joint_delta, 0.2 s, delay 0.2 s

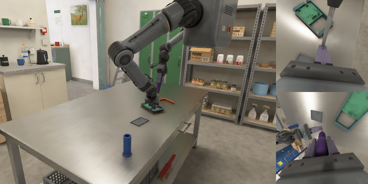R joints 83 35 -118 114 -36 2 -38, 324 -31 246, -19 50 -84, 28 -79 -54, 34. L joints 44 47 -112 107 -2 -22 -135, 283 73 93, 21 -57 -79, -94 -35 0, 2. Torso joints 595. Base. Camera -387 1042 561, 62 -73 -29, -76 -65 3

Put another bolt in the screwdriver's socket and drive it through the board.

R499501500500503500499490 L544475497525396419585498
